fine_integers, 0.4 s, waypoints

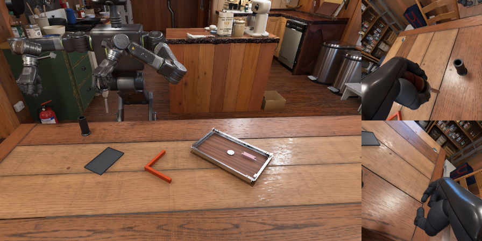R 426 -334 204, 0 0 -100, 100 0 0, 4, tips 18 33 106, 18 61 107, 7 44 74, -10 40 66, -21 39 60. L 473 1 255, -1 -4 -100, -73 68 -2, 26, tips 15 -26 124, 24 -65 125, 6 -69 125, -10 -43 56, -22 -42 51. Base. Camera 1376 307 658, -84 4 -54, 5 100 0
42633,-33381,20354,-22214,-22194,-45,445,1765,3281,10619,1830,6065,10743,657,4386,7393,-993,4045,6570,-2115,3922,5966,47285,109,25478,12491,-28589,525,2575,1522,-2635,12383,2405,-6535,12529,602,-6885,12457,-994,-4325,5605,-2207,-4162,5083,0,0,0

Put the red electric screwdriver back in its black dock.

42587,-33386,20372,-22217,-22203,-56,452,1766,3264,10622,1827,6073,10740,655,4385,7402,-994,4043,6577,-2088,3931,5890,45558,-13789,24739,15214,-26677,-435,1051,1556,-5728,11187,2236,-5467,12150,576,-5546,12043,-987,-4321,5634,-2157,-4155,5133,4,8,1
